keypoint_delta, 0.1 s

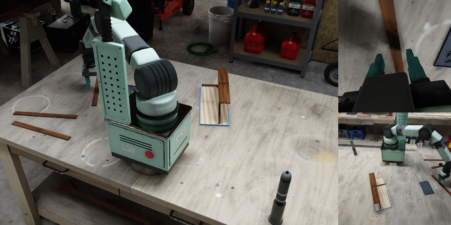R -390 955 1571, 0 100 0, 100 0 8, 46. Camera 1003, -1 58 81, 100 1 0

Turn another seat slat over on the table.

R500500500510500501492500499
